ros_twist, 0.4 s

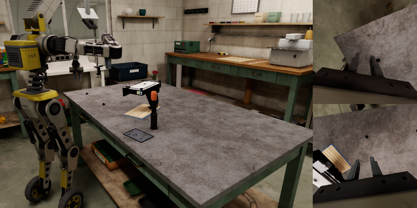R 399 -259 1051, -1 0 -100, 34 94 0, 30. L 530 211 876, 0 0 -100, 50 -86 0, 31. Base. Camera -930 -1355 1336, 84 44 -32, 46 -89 0

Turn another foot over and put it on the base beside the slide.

right_twist: {linear: {x: 0.000, y: 0.000, z: 0.000}, angular: {x: 0.00, y: 0.00, z: 0.00}}
right_gripper: {position: 0.030}
left_twist: {linear: {x: -0.010, y: -0.182, z: -0.059}, angular: {x: 0.00, y: 0.00, z: 0.00}}
left_gripper: {position: 0.031}
cmd_vel: {linear: {x: 0.000, y: 0.000}, angular: {z: 0.000}}
